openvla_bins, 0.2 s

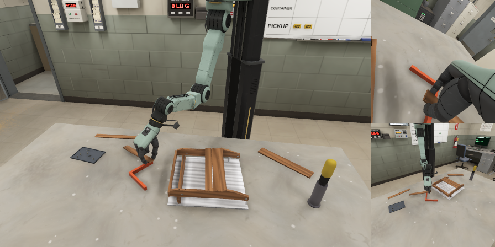R -173 167 1066, 1 85 53, -75 36 -56, 13, tips 20 32 149, 21 76 150, 9 53 79, -14 50 70. Base. Camera 768, -1 -85 -53

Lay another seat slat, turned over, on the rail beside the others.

119 98 120 128 128 128 0 128 128 128 128 128 128 128 128 128 128 128 128 128 128 128
